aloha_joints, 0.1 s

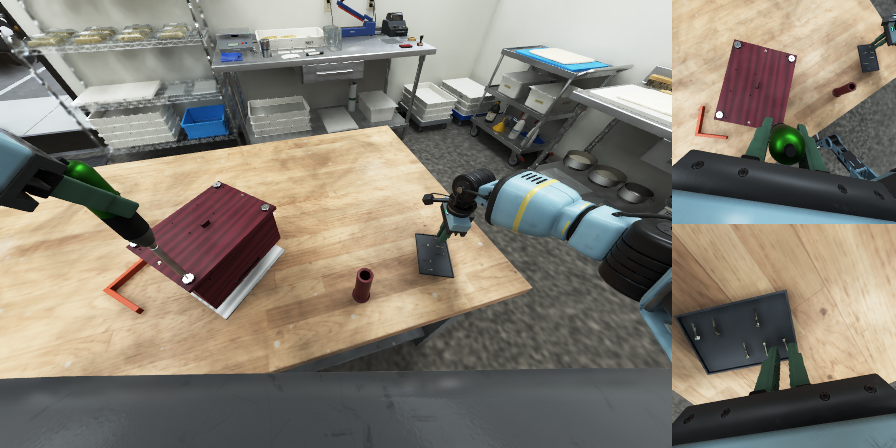R joints 94 39 -91 64 -97 72 -57, 590 -341 787, 0 0 -100, 99 -14 0, 13. L joints 93 62 -27 135 100 -109 38, 372 270 1160, 37 -22 -90, -50 -86 0, 32. Torso joints 444. Base. Camera 170 -1 1353, 64 -1 -77, -1 -100 0
[1.618, 1.076, -0.469, 2.353, 1.737, -1.904, 0.668, 0.29, 1.640, 0.686, -1.593, 1.109, -1.694, 1.260, -0.993, 0.12, 0.444, 0.000, 0.000, 0.000]

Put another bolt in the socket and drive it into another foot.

[1.626, 1.065, -0.476, 2.350, 1.738, -1.909, 0.677, 0.00, 1.639, 0.686, -1.593, 1.108, -1.693, 1.260, -0.994, 0.12, 0.444, 0.000, 0.000, 0.000]
